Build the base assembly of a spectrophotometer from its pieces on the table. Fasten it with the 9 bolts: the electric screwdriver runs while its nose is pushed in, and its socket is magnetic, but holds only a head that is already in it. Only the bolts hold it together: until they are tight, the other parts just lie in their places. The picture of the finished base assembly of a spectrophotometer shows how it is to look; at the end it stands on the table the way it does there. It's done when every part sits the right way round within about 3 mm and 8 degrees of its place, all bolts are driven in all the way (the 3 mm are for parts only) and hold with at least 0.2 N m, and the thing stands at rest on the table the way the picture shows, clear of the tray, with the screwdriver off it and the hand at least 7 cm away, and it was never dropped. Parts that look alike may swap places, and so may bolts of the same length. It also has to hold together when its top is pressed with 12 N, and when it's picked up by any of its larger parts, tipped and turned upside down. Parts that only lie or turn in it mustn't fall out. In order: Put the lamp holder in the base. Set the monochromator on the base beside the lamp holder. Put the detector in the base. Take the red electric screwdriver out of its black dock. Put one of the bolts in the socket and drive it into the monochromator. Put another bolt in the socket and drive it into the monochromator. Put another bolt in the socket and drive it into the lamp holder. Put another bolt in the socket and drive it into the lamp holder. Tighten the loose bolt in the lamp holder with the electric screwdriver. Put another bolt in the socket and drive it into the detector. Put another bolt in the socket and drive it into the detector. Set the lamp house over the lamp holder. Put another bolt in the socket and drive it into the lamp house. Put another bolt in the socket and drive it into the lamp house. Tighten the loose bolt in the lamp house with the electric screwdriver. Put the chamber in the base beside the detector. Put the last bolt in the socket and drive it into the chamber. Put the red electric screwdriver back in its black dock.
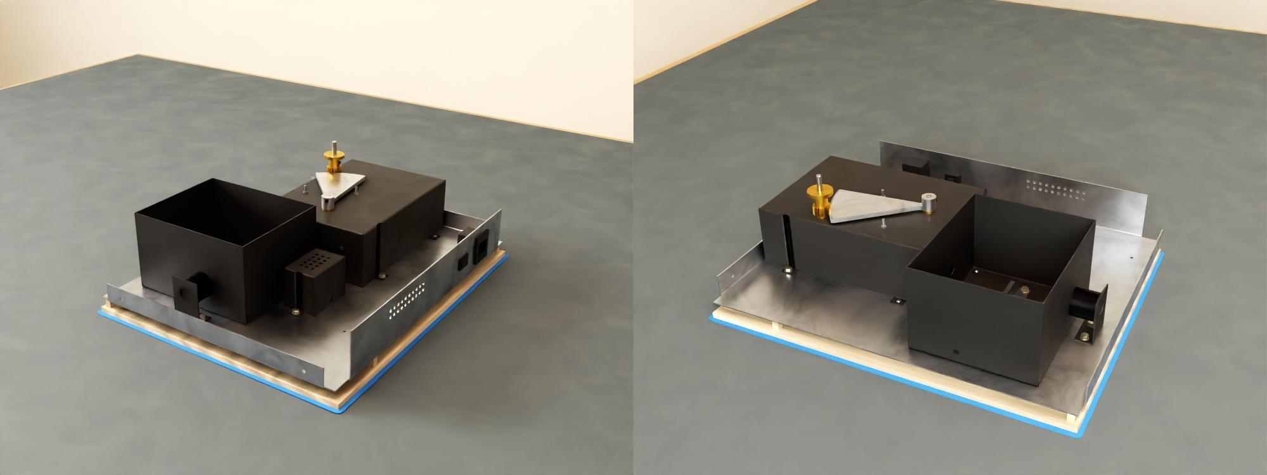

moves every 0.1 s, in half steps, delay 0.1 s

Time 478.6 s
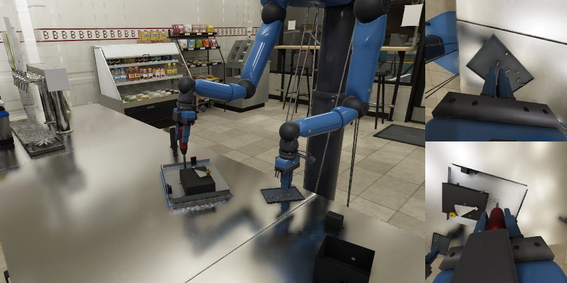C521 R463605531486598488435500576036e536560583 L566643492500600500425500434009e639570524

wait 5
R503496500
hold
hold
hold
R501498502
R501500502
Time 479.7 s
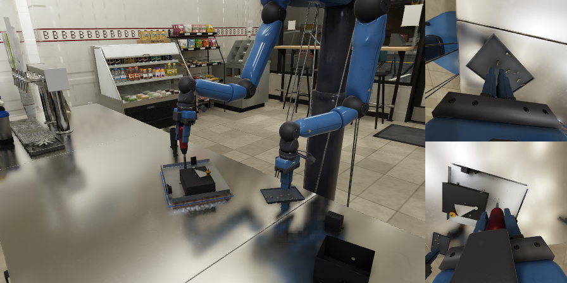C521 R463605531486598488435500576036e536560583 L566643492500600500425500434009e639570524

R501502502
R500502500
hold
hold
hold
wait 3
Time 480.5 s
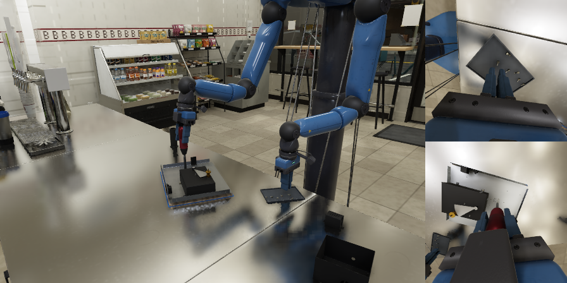C521 R463605531486598488435500576036e536560583 L567643492500600500425500434009e639570524

hold
R501496502
R500494500
R499492498
R499494498
hold
R500500500
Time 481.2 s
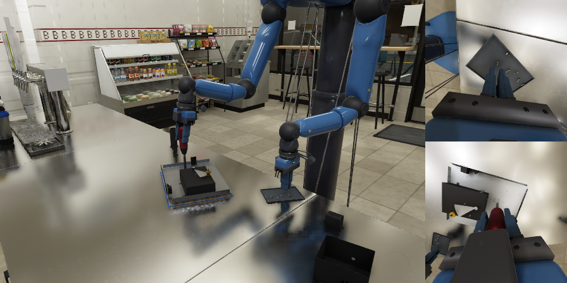C521 R463605531486598488435500576036e536560583 L566643492500600500425500434009e639570524

R500502500
hold
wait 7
R500496500
R500494500
R500492500
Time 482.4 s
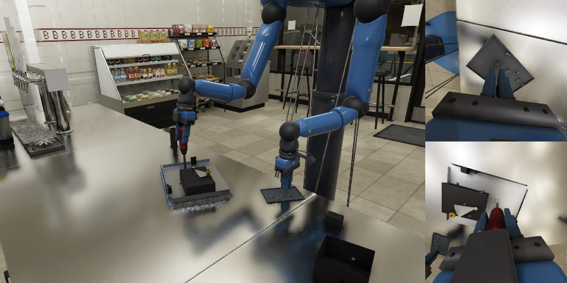C521 R463605531486598488435500576036e536560583 L566643492500600500425500434009e639570524

hold
R501498502
R501500502
R500500500
R500500500
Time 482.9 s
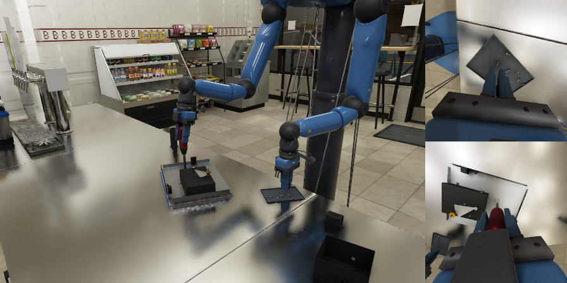C521 R463605531486598488435500576036e536560583 L566643492500600500425500434009e639570524

hold
hold
hold
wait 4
R501502502
R500506500
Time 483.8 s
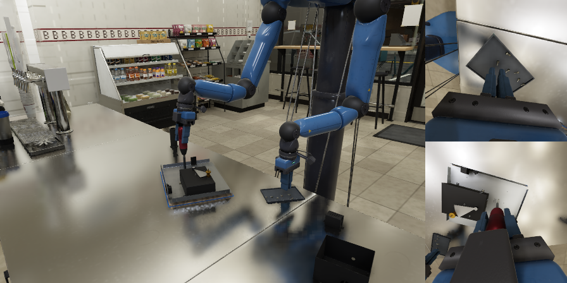C521 R463605531486598487435500576036e536560583 L566643492500600500425500434009e639570524

R500508500
R500510500
R500510500
hold
hold
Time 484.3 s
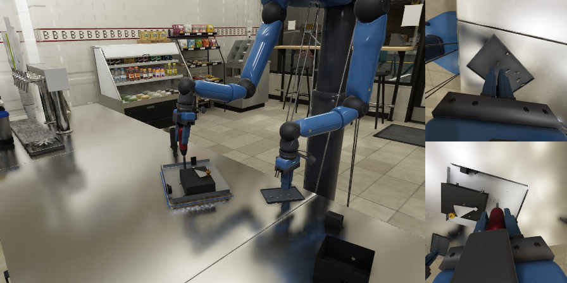C521 R463606531486598488435500576036e536560583 L567643492500600500425500434009e639570524

R501508502
hold
hold
hold
R500508500
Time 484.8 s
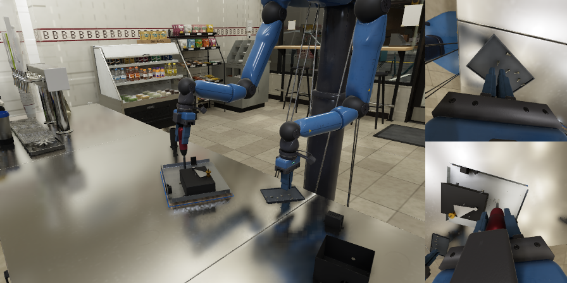C521 R463606531486598487435500576036e536560583 L567643492500600500425500434009e639570524

hold
hold
hold
R501508502
hold
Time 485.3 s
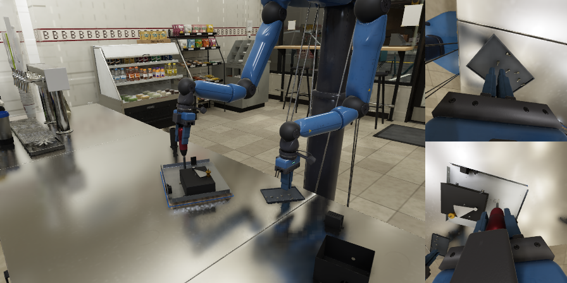C521 R463607531486598487435500576036e536560583 L567643492500600500425500434009e639570524

hold
R500504500
R500500500
R500496500
hold
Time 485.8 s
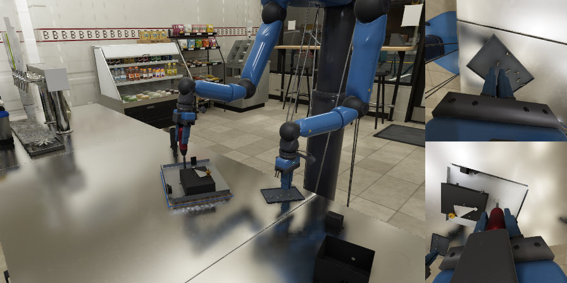C521 R463606531486598487435500576036e536560583 L567643492500600500425500434009e639570524

hold
hold
hold
hold
hold
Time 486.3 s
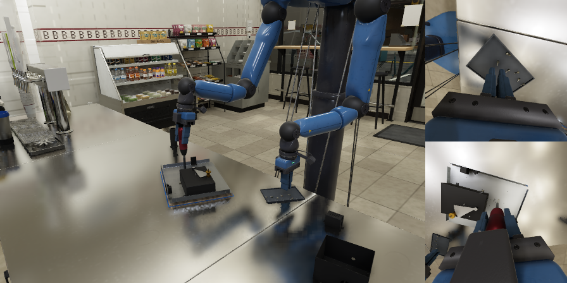C521 R463606531486598487435500576036e536560583 L567643492500600500425500434009e639570524

hold
hold
hold
hold
hold
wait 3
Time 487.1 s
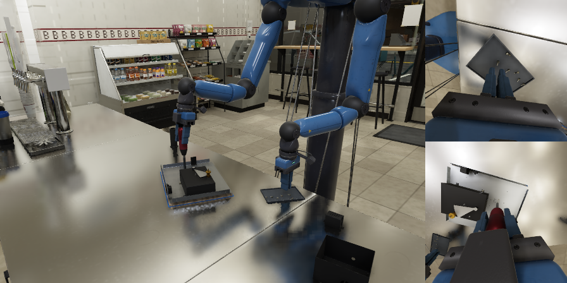C521 R463606531486598488435500576036e536560583 L567643492500600500425500434009e639570524

hold
hold
hold
hold
hold
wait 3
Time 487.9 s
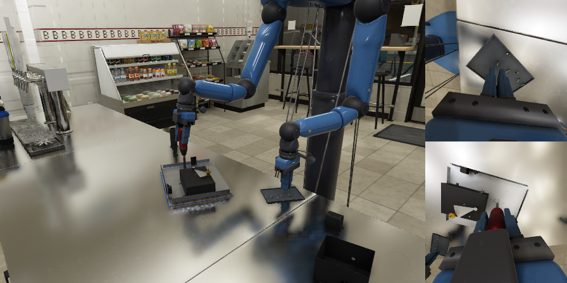C521 R463606531486598487435500576036e536560583 L567643492500600500425500434009e639570524

hold
hold
hold
hold
hold
hold
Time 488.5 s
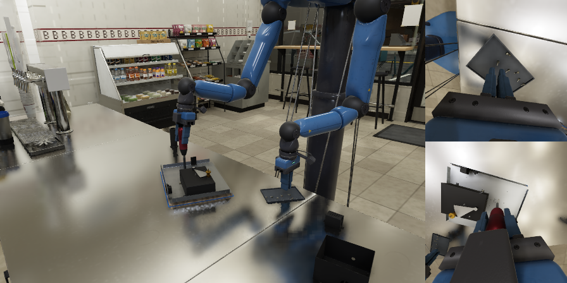C521 R463606531486598488435500576036e536560583 L567643492500600500425500434009e639570524

hold
hold
hold
hold
hold
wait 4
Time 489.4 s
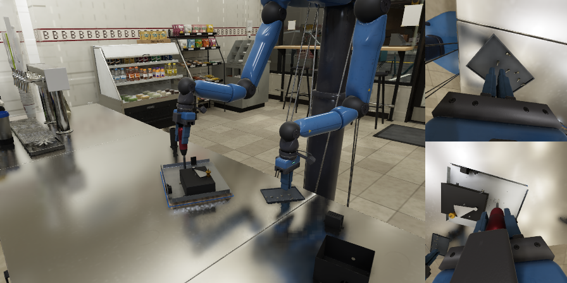C521 R463606531486598488435500576036e536560583 L567643492500600500425500434009e639570524

hold
hold
hold
hold
hold
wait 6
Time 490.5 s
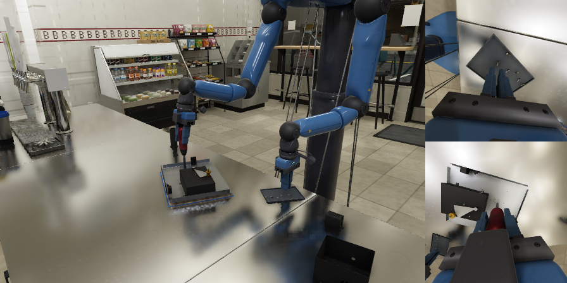C521 R463606531486598488435500576036e536560583 L567643492500600500425500434009e639570524

hold
hold
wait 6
R501498502
R501496502 L500502500
R500492500 L500506500
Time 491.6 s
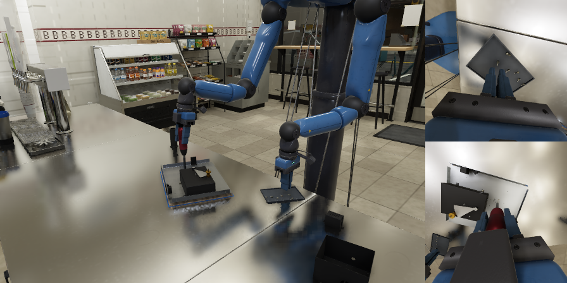C521 R463606531486598487435500576036e536560583 L566643492500600500425500434009e639570524

R503480500 L502512499500502500500
R506466501 L503516500500504500500
R509450498 L503516500
R513440498 L503514500
R522434493 L500512500
